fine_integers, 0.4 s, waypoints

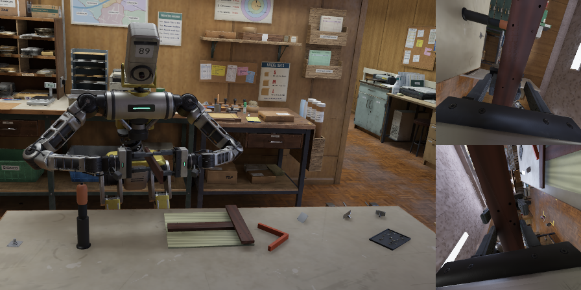R 372 -11 994, 0 100 0, -1 0 -100, 48. L 401 8 996, 1 -100 0, 0 0 100, 70. Base. Camera 1876 -308 1515, -90 34 -28, 34 94 6
37221,-1059,99446,-15676,66,19,4762,40098,808,99552,15726,47,33,6965,0,0,0

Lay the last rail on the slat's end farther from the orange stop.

37212,-1056,99466,-15667,61,15,3738,40085,840,99552,15742,77,36,3744,24,4,-7
